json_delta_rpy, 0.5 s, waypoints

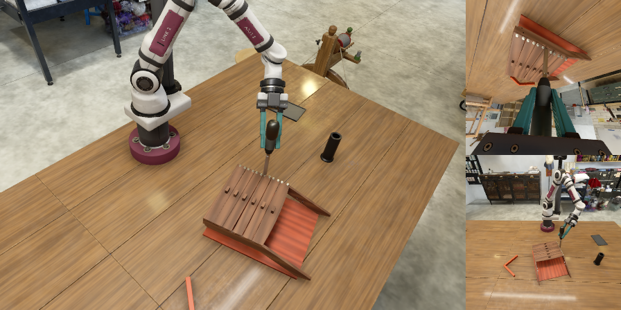R 378 107 208, 48 -53 -70, 76 65 4, 29. Camera 682 -484 829, -41 56 -72, 75 65 8

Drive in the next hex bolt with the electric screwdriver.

{"arm": {"position": {"x": 7.4, "y": 0.8, "z": -2.3}, "rotation": {"roll": -0.6, "pitch": 2.4, "yaw": -0.2}, "grip": 0.00}}
